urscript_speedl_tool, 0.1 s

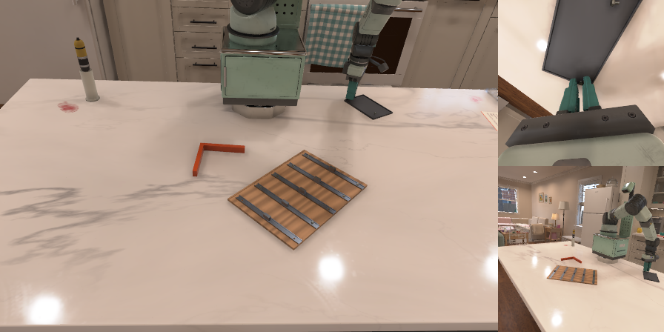R 400 625 1218, 0 100 1, -43 1 -90, 13. Camera 649, 3 62 78, 100 -4 0

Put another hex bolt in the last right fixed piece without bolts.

speedl(in_tool([0.000, 0.000, 0.000, 0.00, 0.00, 0.00]), a=5)
rq_move(255)
